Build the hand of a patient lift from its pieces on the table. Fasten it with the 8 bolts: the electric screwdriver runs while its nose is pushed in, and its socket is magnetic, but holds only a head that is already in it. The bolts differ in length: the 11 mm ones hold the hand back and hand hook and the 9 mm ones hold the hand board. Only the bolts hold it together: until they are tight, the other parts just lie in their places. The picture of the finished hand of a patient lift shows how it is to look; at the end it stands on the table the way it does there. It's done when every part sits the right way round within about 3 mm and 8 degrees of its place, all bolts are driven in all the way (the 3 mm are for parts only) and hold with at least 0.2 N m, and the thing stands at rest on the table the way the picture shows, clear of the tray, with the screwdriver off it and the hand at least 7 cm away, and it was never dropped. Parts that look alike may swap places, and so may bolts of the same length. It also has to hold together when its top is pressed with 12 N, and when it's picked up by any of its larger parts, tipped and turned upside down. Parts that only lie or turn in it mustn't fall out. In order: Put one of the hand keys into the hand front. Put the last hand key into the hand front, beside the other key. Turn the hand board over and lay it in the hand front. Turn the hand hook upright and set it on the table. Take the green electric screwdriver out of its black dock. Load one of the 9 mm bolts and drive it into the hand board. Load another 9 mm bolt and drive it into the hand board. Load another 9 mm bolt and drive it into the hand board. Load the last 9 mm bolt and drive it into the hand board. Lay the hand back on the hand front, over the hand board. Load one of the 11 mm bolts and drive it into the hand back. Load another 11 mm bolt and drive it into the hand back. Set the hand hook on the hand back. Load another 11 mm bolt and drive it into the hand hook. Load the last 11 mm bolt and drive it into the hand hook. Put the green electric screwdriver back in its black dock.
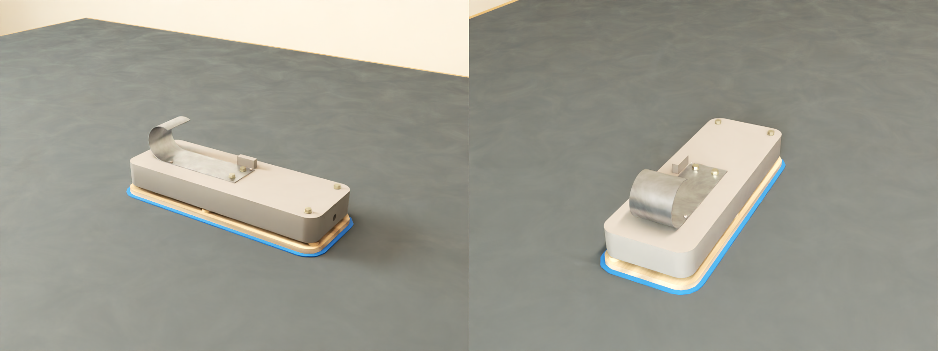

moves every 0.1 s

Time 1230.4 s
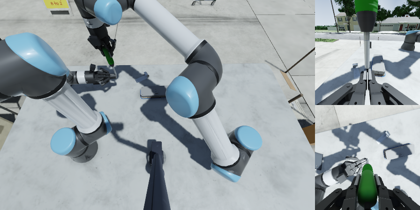C562 R435627393500600500597500474031 L433670392596519521522500402002

R500500499500496500500
R500499500500472501500
R500499500500461500500
R500499500500464500500
R500499500500479500500
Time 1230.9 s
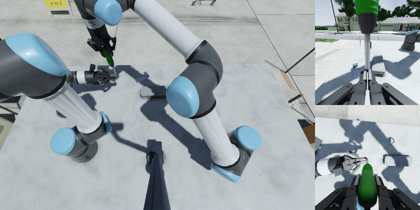C562 R435628393500600500599500515031 L433670392596519521522500402002

R500498501
hold
hold
hold
hold
hold
hold
hold
hold
R500499500
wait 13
R500499500501500500500
